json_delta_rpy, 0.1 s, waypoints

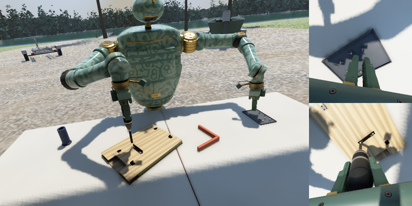R 503 -174 194, 0 0 -100, 98 18 0, 35. L 383 519 49, 6 6 -100, -71 70 0, 10. Base. Camera 1126 -124 534, -89 10 -44, 15 98 -9

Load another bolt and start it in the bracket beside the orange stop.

{"right": {"position": {"x": 0.3, "y": 0.3, "z": 0.6}, "rotation": {"roll": 0.1, "pitch": -0.1, "yaw": 0.4}, "grip": 0.00}, "left": {"position": {"x": -0.1, "y": -1.2, "z": -0.5}}, "base": {"forward": 0.0, "left": 0.2, "turn_left": 0.1}}
